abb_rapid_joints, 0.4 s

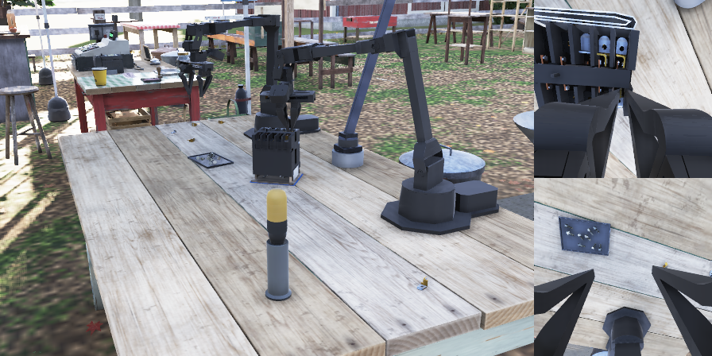R joints 20 -3 96 -1 85 0, 388 -350 211, 4 0 -100, 35 -94 1, 66. L joints 63 15 83 5 82 -66, 239 77 160, -7 -4 -100, -78 63 3, 7. Camera 897 1484 525, -36 -88 -31, -92 39 -2
T_ROB_R: MoveAbsJ [20.5,-3.3,96.4,-0.5,84.9,-0.2], vmax, fine, tool0;
T_ROB_R: g_MoveTo 66.0;
T_ROB_L: MoveAbsJ [63.3,14.5,83.2,4.7,82.1,-66.1], vmax, fine, tool0;
T_ROB_L: g_MoveTo 7.5;

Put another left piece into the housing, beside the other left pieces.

T_ROB_L: MoveAbsJ [63.3,13.9,81.1,4.6,84.3,-65.8], vmax, fine, tool0;
T_ROB_L: g_MoveTo 8.0;
